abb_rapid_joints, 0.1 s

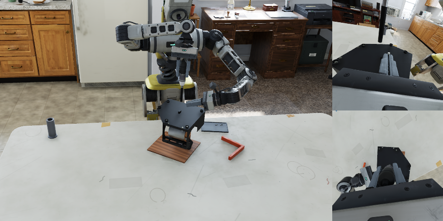R joints 116 16 -88 86 -85 101 -90, 480 -48 405, 30 -12 -95, -36 -93 0, 30. L joints 56 29 -57 78 -52 72 -77, 456 -3 239, -29 -92 -28, -95 30 0, 2. Torso joints 422. Base. Camera 1886 -377 1037, -85 16 -49, 17 99 3
T_ROB_R: MoveAbsJ [115.5,16.2,-88.1,85.7,-85.2,100.7,-90.1], vmax, fine, tool0;
T_ROB_R: g_MoveTo 30.2;
T_ROB_L: MoveAbsJ [55.9,28.9,-56.7,77.8,-51.9,72.2,-77.2], vmax, fine, tool0;
T_ROB_L: g_MoveTo 1.6;
Set_torso [422.1];
Set_base [0.0,0.0,0.0];

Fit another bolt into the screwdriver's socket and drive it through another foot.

T_ROB_R: MoveAbsJ [116.6,13.3,-86.6,85.4,-83.9,101.3,-90.3], vmax, fine, tool0;
T_ROB_R: g_MoveTo 0.0;
T_ROB_L: MoveAbsJ [55.9,28.9,-56.7,77.9,-51.9,72.2,-77.2], vmax, fine, tool0;
T_ROB_L: g_MoveTo 0.3;
